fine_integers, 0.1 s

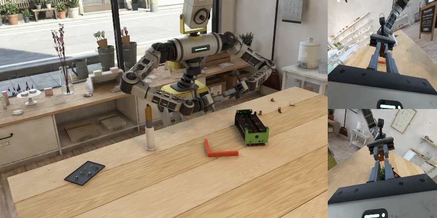R 358 -58 163, -11 99 -6, 75 13 64, 13. L 344 -20 172, 17 -98 0, -75 -13 -64, 21. Base. Camera 1536 -977 760, -82 42 -40, 48 88 -5
35802,-5751,16340,-7063,-17771,-15859,1328,34386,-2034,17192,9657,-16780,18167,2080,0,0,0

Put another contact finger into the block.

35810,-5755,16348,-7071,-17762,-15882,0,34374,-2039,17181,9668,-16775,18152,2418,-5,2,1
